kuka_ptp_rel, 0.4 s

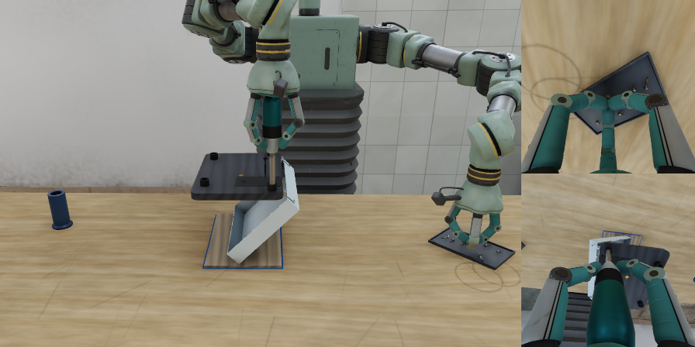R joints 107 10 -105 50 -106 112 -67, 630 -100 269, 0 -1 -100, -37 -93 1, 23, tips 0 -19 146, 18 11 146, -15 9 146. L joints 82 41 -101 72 -116 86 -134, 577 324 17, 0 -1 -100, -77 -64 0, 0, tips 0 8 131, 7 -4 131, -6 -3 130. Torso joints 323. Base. Camera 1416 -90 515, -93 -4 -37, -4 100 -1

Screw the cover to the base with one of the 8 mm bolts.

R: PTP_REL {A1 -0.25, A2 -0.01, A3 -0.01, A4 -0.11, A5 -0.02, A6 -0.21, A7 0.01}
R: GRIP(7.7)
R: SET_index({index_x 0.0, index_y 3.0, index_z 2.0})
R: SET_middle({middle_x 4.2, middle_y -2.9, middle_z -5.1})
L: PTP_REL {A1 -0.02, A2 -0.08, A3 0.00, A4 -0.16, A5 0.04, A6 0.02, A7 -0.09}
